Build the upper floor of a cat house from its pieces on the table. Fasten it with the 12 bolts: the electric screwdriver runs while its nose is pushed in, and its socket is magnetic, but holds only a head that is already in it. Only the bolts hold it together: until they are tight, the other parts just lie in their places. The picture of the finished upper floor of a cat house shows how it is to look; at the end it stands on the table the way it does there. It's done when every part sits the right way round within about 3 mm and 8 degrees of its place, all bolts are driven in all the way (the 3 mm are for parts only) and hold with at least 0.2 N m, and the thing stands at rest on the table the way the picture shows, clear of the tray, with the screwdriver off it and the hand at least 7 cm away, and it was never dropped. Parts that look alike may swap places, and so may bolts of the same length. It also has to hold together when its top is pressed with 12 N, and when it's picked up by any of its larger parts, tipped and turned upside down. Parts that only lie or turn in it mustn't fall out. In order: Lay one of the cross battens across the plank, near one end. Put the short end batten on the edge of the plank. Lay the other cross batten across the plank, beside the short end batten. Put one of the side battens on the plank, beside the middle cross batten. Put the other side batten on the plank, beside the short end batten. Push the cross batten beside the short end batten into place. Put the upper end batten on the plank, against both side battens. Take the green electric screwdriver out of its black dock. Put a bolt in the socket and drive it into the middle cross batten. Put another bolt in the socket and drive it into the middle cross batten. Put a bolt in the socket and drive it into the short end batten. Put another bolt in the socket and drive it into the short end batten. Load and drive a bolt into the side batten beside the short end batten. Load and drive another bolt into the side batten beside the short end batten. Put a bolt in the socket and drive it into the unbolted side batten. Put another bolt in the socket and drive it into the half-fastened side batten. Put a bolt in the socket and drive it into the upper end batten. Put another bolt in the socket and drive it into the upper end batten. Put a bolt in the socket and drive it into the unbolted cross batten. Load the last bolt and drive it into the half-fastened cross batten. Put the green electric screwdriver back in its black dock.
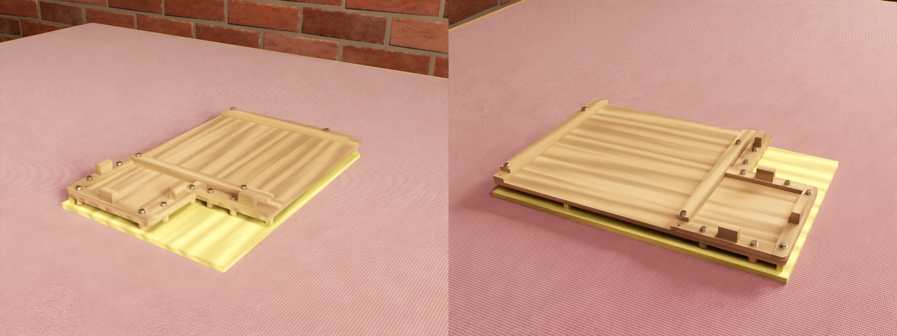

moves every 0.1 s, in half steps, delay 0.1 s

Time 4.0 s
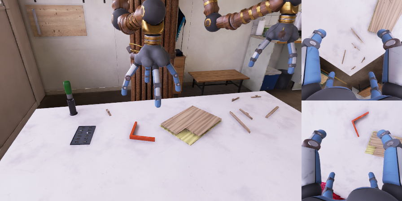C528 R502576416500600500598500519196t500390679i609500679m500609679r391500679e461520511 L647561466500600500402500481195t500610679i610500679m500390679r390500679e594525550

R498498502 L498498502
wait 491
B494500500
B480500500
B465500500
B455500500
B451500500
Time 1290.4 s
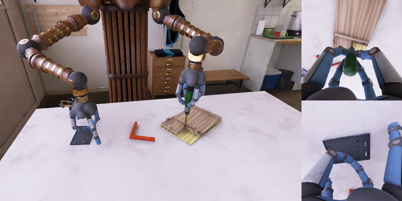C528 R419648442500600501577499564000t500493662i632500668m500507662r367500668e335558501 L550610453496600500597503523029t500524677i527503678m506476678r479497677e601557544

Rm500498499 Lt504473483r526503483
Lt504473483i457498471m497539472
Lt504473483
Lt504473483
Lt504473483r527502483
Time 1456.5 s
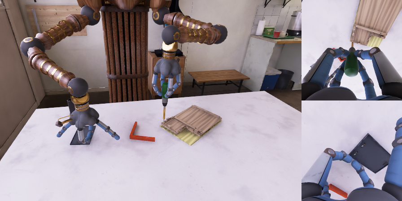C528 R425649425500600501505499600004t500488662i646500658m500512663r354500658e347553491 L520601460497600499597503523029t500525678i525500678m500476678r476500678e598539533

Lt502472483
Lt502472482
Lt502472482
Lt502472483
Lt502472483
Lt502472483
Lt502472482
Lt502472482
Lt502472483
Lt502472483
Lt502472482
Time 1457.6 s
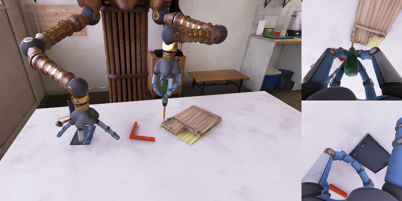C528 R425649425500600501505499600004t500488662i646500658m500512663r354500658e347553491 L520601460497600499597503523029t500525678i525500678m500476678r476500678e598539533

Lt502472482
Lt502472483
Lt502472483
Lt502472482
Lt502472482
Lt502472482
Lt502472483
Lt502472483
Lt502472482
Lt502472482
Lt502472482
Lt502472483
Lt502472483
Lt502472482
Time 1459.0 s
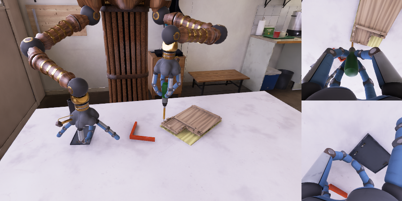C528 R425649425500600501505499600004t500488662i646500658m500512663r354500658e347553491 L520601460497600499597503523029t500525678i525500678m500476678r476500678e598539533

Lt502472482
Lt502472483
Lt502472483
Lt502472483
Lt502472482
Lt502472482
Lt502472483
Lt502472483
Lt502472483
Lt502472483
Lt502472483
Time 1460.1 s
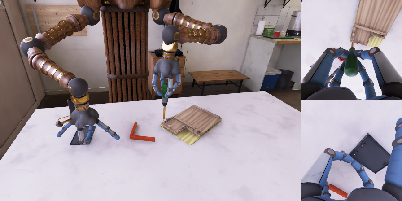C528 R425649425500600501505499600004t500488662i646500658m500512663r354500658e347553491 L520601460497600499597503523029t500525678i525500678m500476678r476500678e598539533

Lt502472483r537500475
Lt502472483
Lt502472483
Lt502472483
Lt502472483
Lt502472483
Lt502472483
Lt502472483
Lt502472483
Lt502472483
Lt502472483
Lt502472483
Lt502472483m498540471
